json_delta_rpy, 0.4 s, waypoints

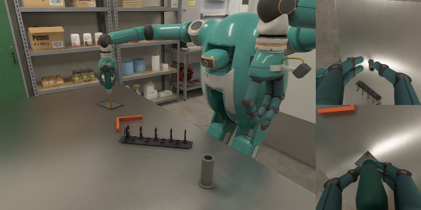R 474 -481 912, 1 -2 -100, 91 -41 2, 26, tips 0 -22 144, 12 22 146, -12 21 146. L 425 433 1041, 0 0 -100, 100 0 0, 22, tips 0 20 145, 12 -19 147, -12 -18 146. Base. Camera 883 732 1259, -48 -80 -36, -85 52 -2

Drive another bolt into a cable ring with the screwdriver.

{"right": {"position": {"x": 0.1, "y": 2.4, "z": 0.5}, "rotation": {"roll": -0.1, "pitch": 0.1, "yaw": -41.3}, "grip": 0.09, "thumb": {"thumb_x": 0.0, "thumb_y": 25.1, "thumb_z": -11.6}, "index": {"index_x": 0.0, "index_y": -20.4, "index_z": -7.9}, "middle": {"middle_x": 0.0, "middle_y": -21.0, "middle_z": -8.0}}, "left": {"position": {"x": -0.1, "y": 0.2, "z": 0.2}, "thumb": {"thumb_x": 0.0, "thumb_y": -0.8, "thumb_z": 0.0}, "index": {"index_x": 0.0, "index_y": 0.3, "index_z": -0.1}, "middle": {"middle_x": 0.0, "middle_y": -0.1, "middle_z": 0.0}}, "base": {"forward": 0.0, "left": 0.1, "turn_left": 0.0}}
